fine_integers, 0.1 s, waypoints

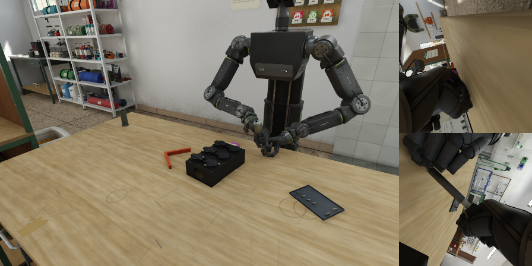R 497 98 98, 86 21 -47, -22 97 3, 0, tips 30 53 87, 16 29 61, 4 26 63, -8 23 61, -18 23 59. L 406 102 5, 85 1 -53, -2 100 -1, 0, tips 15 -35 90, 16 -44 92, 6 -38 53, -9 -36 47, -19 -35 43. Base. Camera 1338 426 577, -72 -55 -42, -59 81 -5
49679,9780,9797,-2133,20524,1655,0,2999,5296,8664,1643,2923,6083,415,2614,6267,-755,2290,6055,-1795,2255,5854,40592,10212,450,-213,21340,38,0,1492,-3530,9008,1631,-4390,9167,562,-3760,5257,-855,-3584,4689,-1869,-3485,4260,0,0,0

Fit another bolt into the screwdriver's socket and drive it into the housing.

49580,9829,9500,-2139,20541,1642,0,2880,5535,8503,1555,3726,4482,388,3823,4576,-909,3707,4497,-1883,3388,3691,40630,10278,356,-130,21391,-135,0,1588,-4043,8677,1710,-3837,8843,562,-3782,5319,-868,-3512,4832,-1824,-3492,4346,20,37,3
